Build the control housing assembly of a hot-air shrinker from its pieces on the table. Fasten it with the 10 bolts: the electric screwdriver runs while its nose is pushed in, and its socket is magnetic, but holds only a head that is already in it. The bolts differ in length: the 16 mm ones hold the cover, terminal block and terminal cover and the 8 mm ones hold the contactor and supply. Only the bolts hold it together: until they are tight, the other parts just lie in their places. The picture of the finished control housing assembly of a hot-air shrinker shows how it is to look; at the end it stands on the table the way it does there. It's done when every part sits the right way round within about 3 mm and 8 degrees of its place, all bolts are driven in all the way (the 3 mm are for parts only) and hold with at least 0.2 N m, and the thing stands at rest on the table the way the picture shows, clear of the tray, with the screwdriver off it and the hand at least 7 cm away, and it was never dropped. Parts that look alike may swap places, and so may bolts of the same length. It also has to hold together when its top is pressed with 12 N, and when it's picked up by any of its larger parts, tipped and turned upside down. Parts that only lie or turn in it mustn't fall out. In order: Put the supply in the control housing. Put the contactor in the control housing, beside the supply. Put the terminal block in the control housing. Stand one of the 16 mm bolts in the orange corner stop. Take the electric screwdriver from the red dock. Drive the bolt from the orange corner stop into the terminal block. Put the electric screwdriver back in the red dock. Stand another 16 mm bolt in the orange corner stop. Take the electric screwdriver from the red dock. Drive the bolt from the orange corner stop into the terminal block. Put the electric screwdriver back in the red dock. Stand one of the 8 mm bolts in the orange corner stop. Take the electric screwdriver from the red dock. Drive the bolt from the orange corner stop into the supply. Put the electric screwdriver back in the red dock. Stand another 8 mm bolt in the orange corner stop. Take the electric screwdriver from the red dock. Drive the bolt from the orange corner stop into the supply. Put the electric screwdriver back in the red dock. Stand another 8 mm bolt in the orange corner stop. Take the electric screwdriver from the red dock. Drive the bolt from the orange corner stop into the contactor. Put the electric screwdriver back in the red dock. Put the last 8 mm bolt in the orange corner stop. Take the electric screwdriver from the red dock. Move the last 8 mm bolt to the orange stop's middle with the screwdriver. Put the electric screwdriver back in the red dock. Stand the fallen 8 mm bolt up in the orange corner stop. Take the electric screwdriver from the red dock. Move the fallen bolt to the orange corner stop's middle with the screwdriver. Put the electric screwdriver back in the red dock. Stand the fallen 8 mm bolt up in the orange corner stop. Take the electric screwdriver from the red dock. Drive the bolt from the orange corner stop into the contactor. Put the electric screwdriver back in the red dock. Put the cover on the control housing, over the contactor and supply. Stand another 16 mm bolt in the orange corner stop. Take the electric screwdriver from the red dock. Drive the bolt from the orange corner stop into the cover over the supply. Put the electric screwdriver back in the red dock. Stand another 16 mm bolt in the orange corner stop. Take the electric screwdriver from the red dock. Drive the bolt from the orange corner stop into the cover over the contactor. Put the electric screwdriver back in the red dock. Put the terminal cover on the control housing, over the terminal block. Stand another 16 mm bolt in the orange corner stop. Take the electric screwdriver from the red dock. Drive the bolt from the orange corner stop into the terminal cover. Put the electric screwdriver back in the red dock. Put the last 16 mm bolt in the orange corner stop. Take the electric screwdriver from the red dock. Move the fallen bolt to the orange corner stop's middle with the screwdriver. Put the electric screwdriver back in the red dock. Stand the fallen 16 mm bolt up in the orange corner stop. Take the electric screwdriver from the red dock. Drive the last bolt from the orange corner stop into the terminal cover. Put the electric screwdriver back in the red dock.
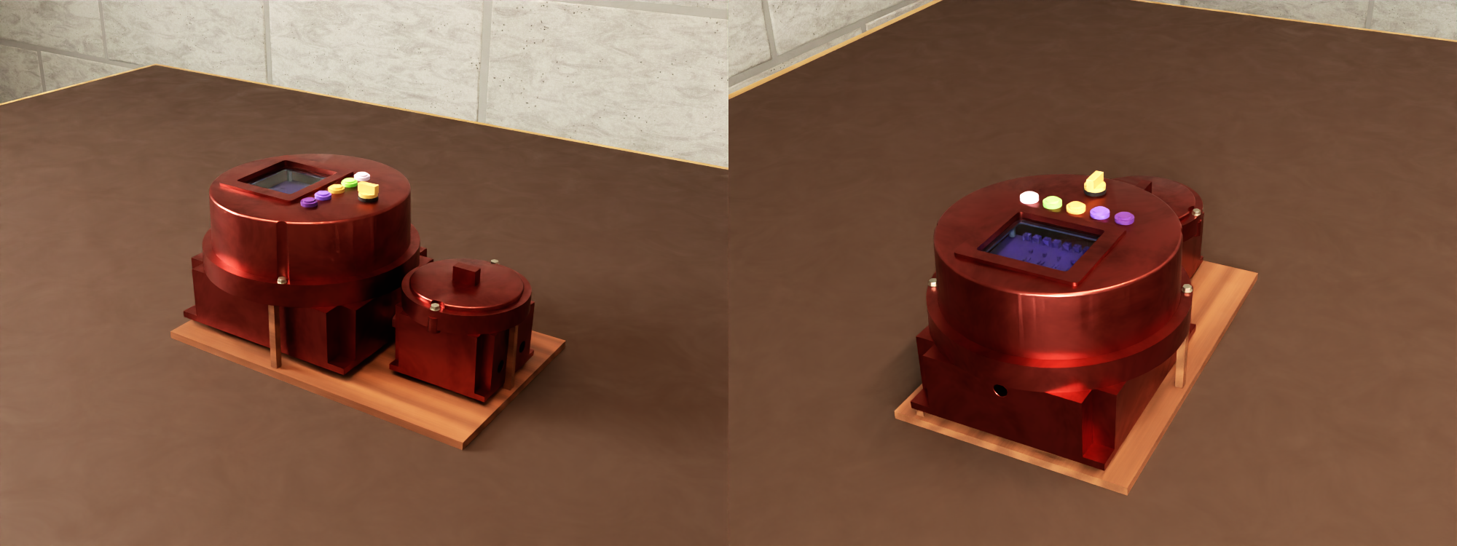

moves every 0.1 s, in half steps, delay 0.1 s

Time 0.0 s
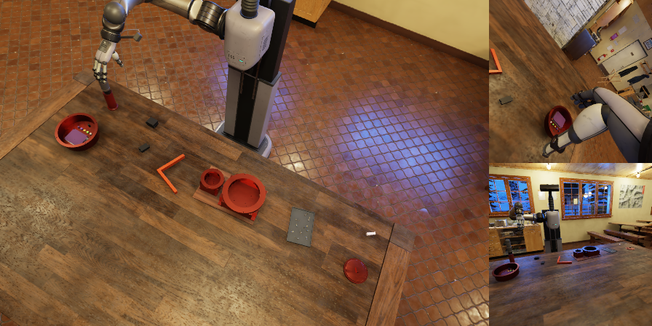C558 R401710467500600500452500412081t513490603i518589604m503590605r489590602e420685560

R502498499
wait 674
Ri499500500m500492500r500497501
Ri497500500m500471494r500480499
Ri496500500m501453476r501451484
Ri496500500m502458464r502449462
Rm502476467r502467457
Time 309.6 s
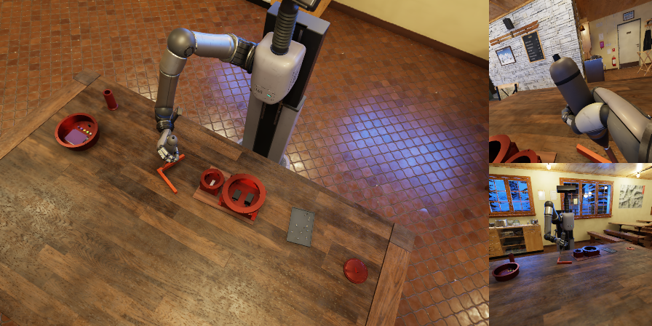C558 R462748403567542440439485422000t514540601i517547604m503548604r490544601e468666459

Rt506505499
hold
hold
Rt506506498
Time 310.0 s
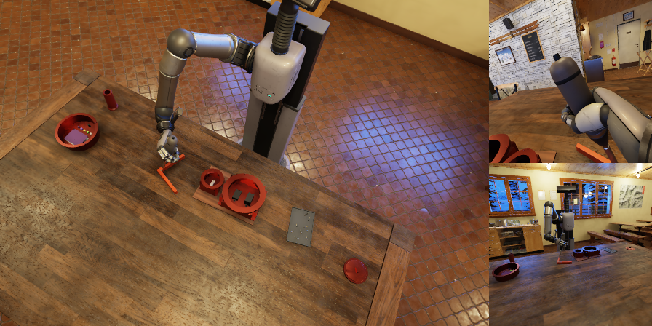C558 R462748403567542439439485422000t514539601i517547604m503548604r490544601e467666459

hold
hold
hold
hold
hold
hold
hold
hold
Rt505507497
hold
hold
Rt505506498
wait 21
R503498501
R499508503500500504500
R498518504
R494524506500498504500
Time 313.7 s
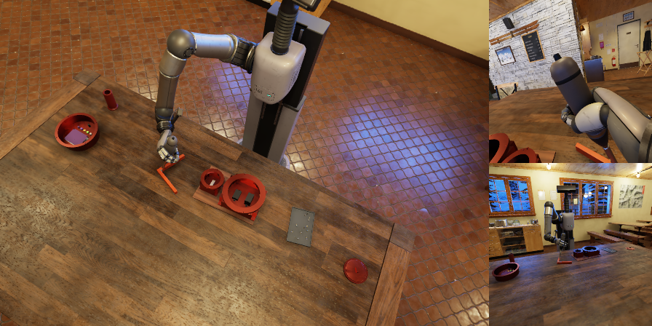C558 R462749403567543439439485422000t515540601i517547604m503548604r490544601e467666459

R493524507
R493516504
hold
hold
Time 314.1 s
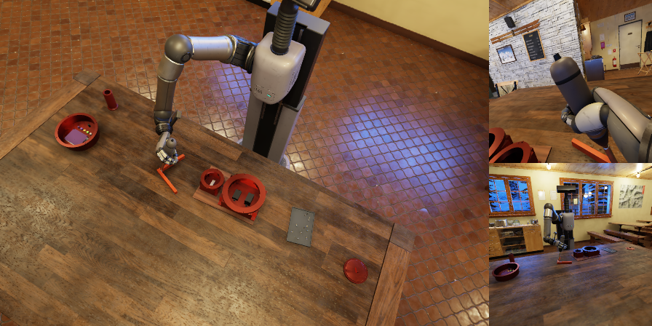C558 R460753403567544440440484421000t515540601i517547604m503548604r490544601e465670458

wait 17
R503498501
R502500499
R502502499
R502502499
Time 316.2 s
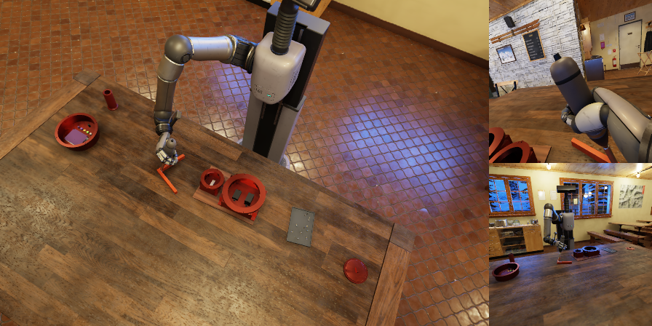C558 R460754403567544440440484421000t515540601i517547604m503548604r490544601e465671458

R503502501
R504502502
hold
R503502501
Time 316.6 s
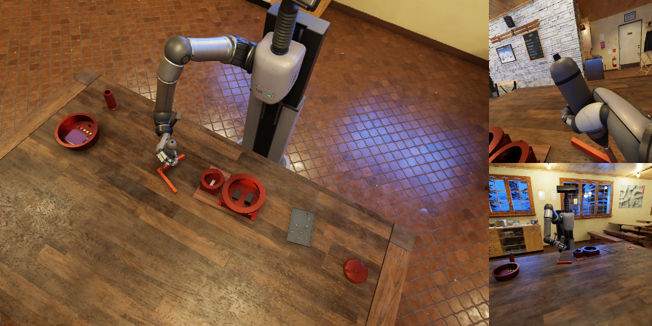C558 R460755403567544440440484421000t515540601i517547604m503548604r490544601e465672457

hold
R501502502
R501496502
hold
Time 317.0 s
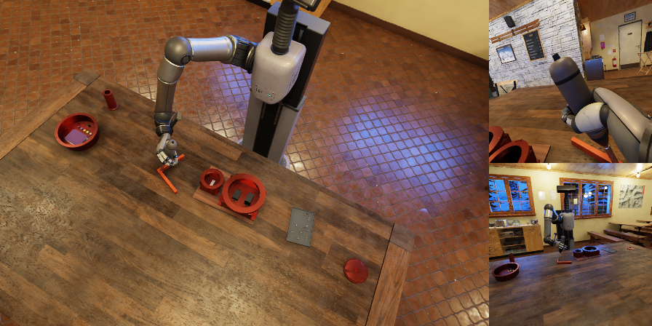C558 R461755403567544440440484421000t515540601i517547604m503548604r490544601e465672457

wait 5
Rt504506498
R501498502
R498498501500502500500
R493496500498508497500
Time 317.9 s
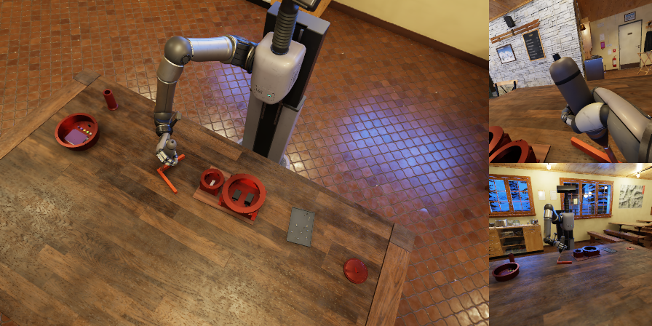C558 R460755403567544440440484421000t514539602i517547604m503548604r490544601e465672457

R487492498495514492500
R480490498493522485500
R473490498493530481500
R467490497492534479500
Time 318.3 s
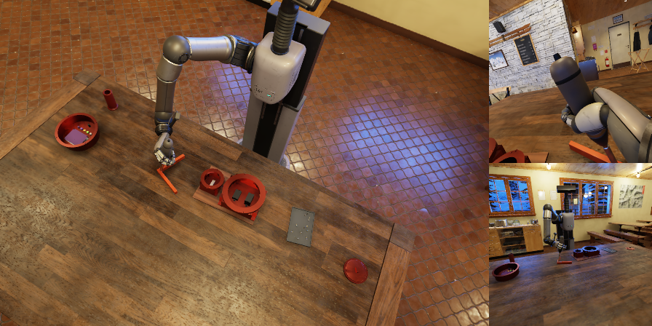C558 R457754403563538432432486428000t515540602i517547604m503548604r490544601e463673459

R466490498494536478500
R466492498494536478500
R467492497495534477500
R473494498496528482500
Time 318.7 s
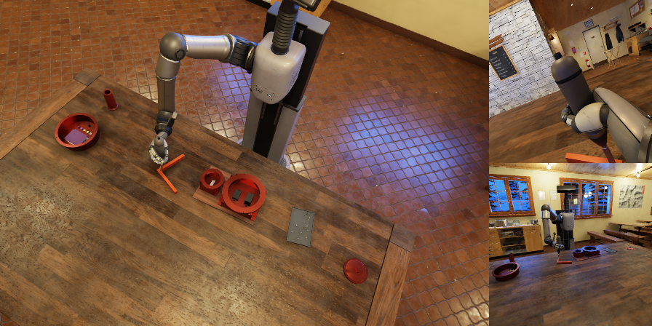C558 R451752402551527418416493446000t515539602i517547604m503548604r490544601e460673463

R480496498498522485500t504507497
R488496500499514491500
R497498499
Rt504506498
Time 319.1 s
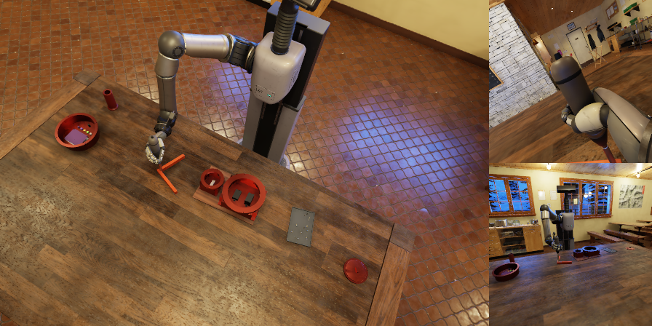C558 R447751402542521412410500457000t515540601i517547604m503548604r490544601e459673465

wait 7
R502500499
R502502499
hold
R503498501
hold
hold
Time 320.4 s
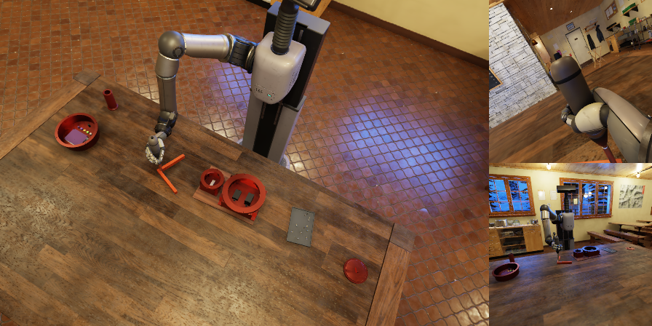C558 R447751401542521412410500457000t515540602i517547604m503548604r490544601e459673465

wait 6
R502494499
R502490499
R504480500
R507468500
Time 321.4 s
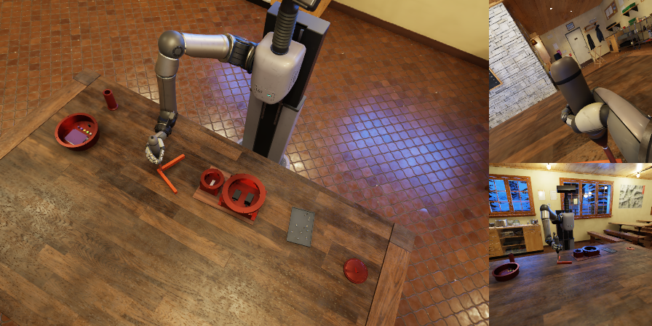C558 R447751401542521412410500457000t514540601i517547604m503548604r490544601e459673465

R508460502
R507460503
R504470502
R504482502
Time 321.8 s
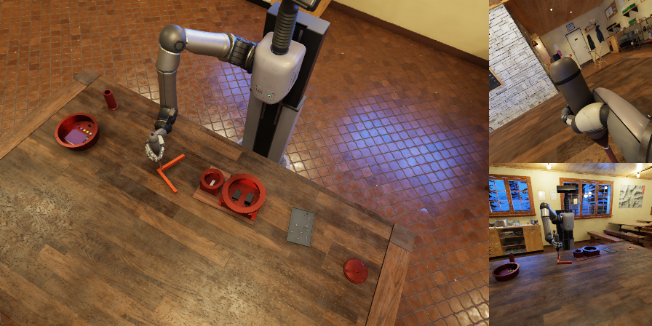C558 R447745401542521412410500457000t514540601i517547604m503548604r490544601e460668467

hold
hold
hold
hold
hold
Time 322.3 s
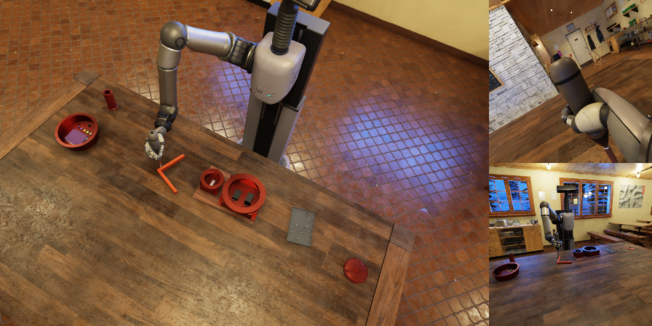C558 R447744401542521412410500457000t514540601i517547604m503548604r490544601e461666468

hold
hold
hold
hold
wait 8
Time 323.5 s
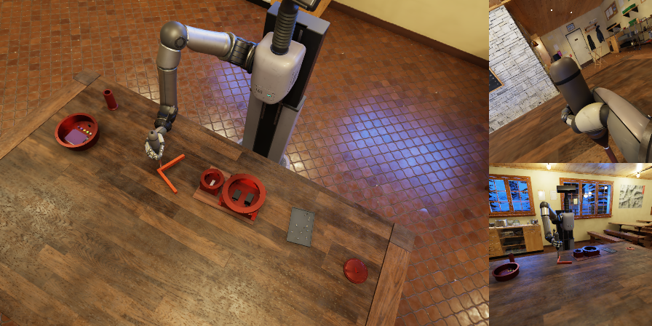C558 R447744401542521412410500457000t514540601i517547604m503548604r490544601e461666468

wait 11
Rt504507497
hold
hold
hold
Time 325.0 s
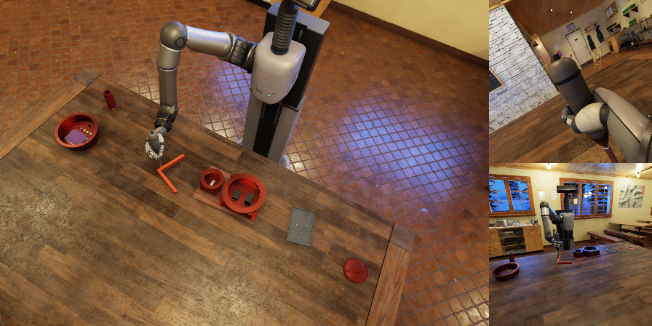C558 R447744401542521412410500457000t514540601i517547604m503548604r490544601e461666468

Rt504506498
hold
hold
hold
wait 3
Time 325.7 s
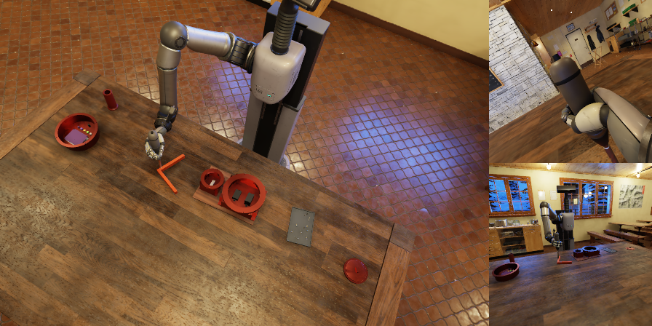C558 R447744401542521412410500457000t514540601i517547604m503548604r490544601e461666468

hold
hold
hold
hold
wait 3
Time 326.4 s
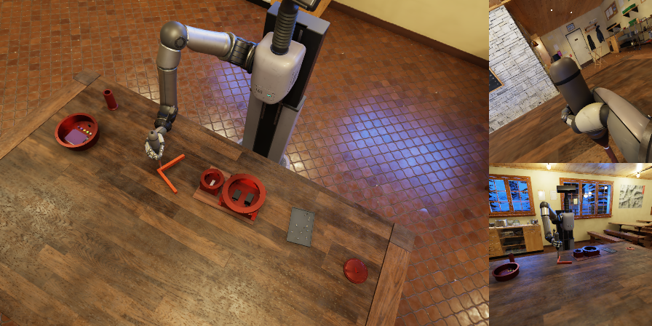C558 R447744401542521412410500457000t514540601i517547604m503548604r490544601e461666468

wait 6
Rt505507497
hold
hold
hold
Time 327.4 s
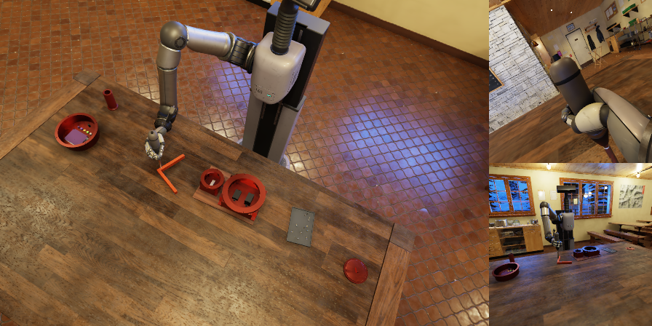C558 R447744401542521412410500457000t514540601i517547604m503548604r490544601e461666468

hold
Rt504506498
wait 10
Rt505507497
hold
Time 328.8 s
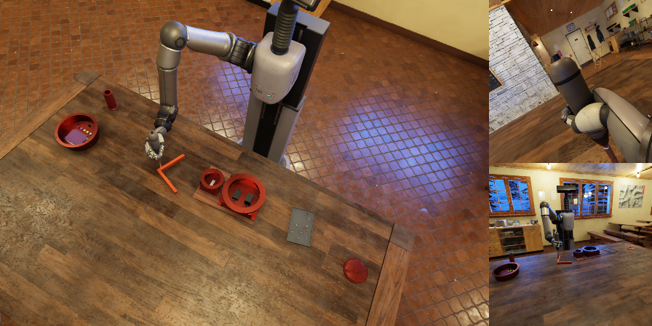C558 R447744401542521412410500457000t514540601i517547604m503548604r490544601e461666468

hold
hold
Rt504506498
hold
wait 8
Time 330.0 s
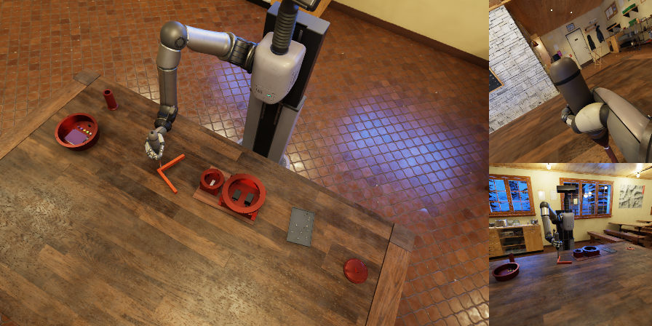C558 R447744401542521412410500457000t514540601i517547604m503548604r490544601e461666468

hold
hold
hold
hold
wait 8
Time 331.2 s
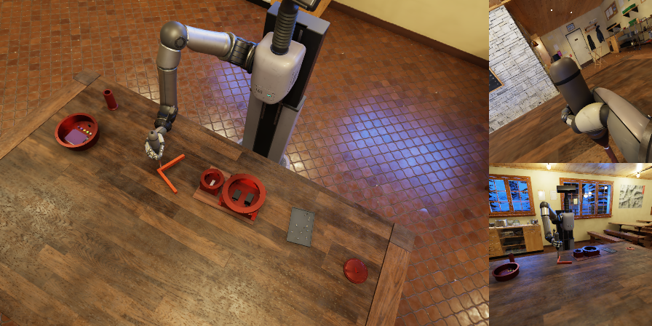C558 R447744401542521412410500457000t514540601i517547604m503548604r490544601e461666468

hold
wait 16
R506494499
R517490497501496502500
R531482493504490502500
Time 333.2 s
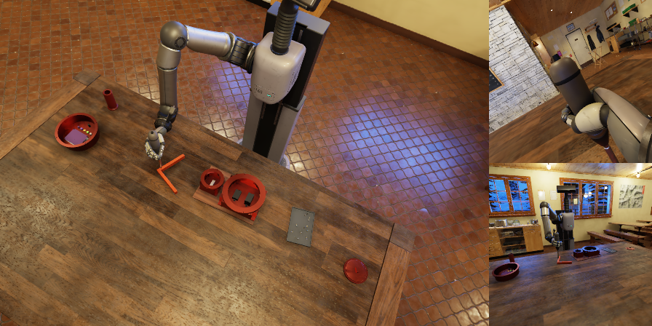C558 R448743401542521412410500457000t514540601i517547604m503548604r490544601e461666468

R551472487507482503500
R568464481508476505500
R584460476509470506500
R595460471510466505500
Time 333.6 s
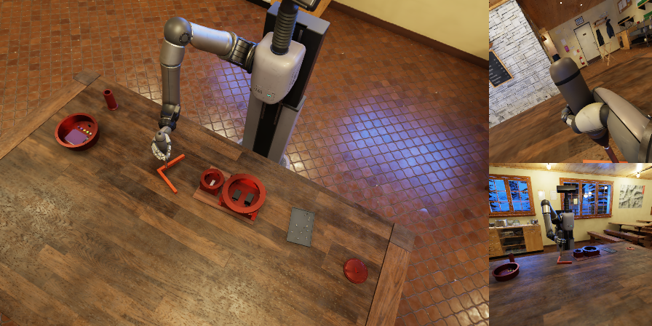C558 R457739399552524418415500447000t514540601i517547604m503548604r490544601e464662467

R604464466510464505500e552460482
R609470463510462505500
R612474464511462507500
R613478465511462507500
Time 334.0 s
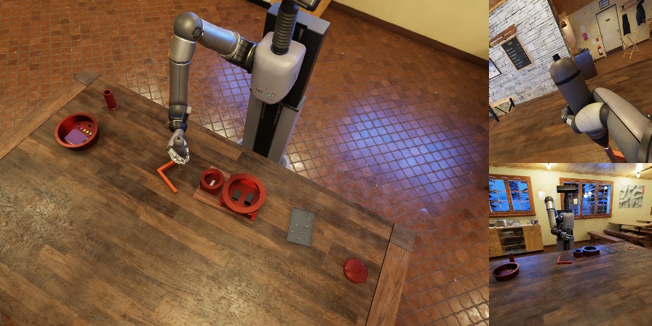C558 R476734392568530433429502429000t514540601i517547604m503548604r490544601e473655464

R612478468511462507500
R612480468511462507500
R612488468511462507500e551490473
R609494468510464505500
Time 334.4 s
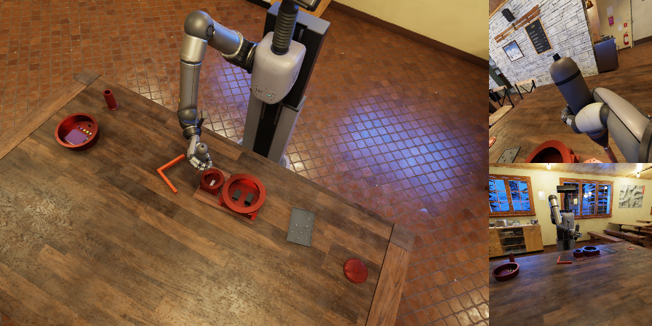C558 R496731386580537453448505415000t514540601i517547604m503548604r490544601e481651461

R600502471510466505500
R578508478508474505500
R546516488505484504500
R521518496501492502500
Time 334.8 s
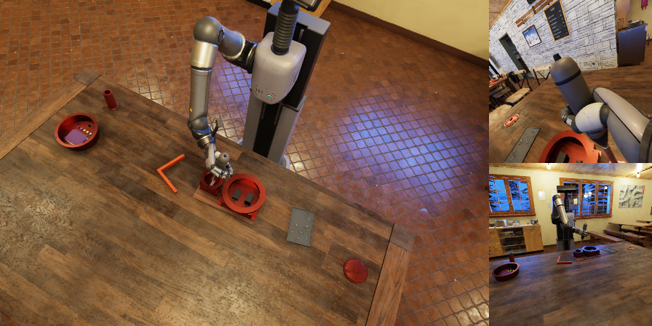C558 R512732382587541471465509407000t514540601i517547604m503548604r490544601e489651455

hold
hold
Rt505507497
hold
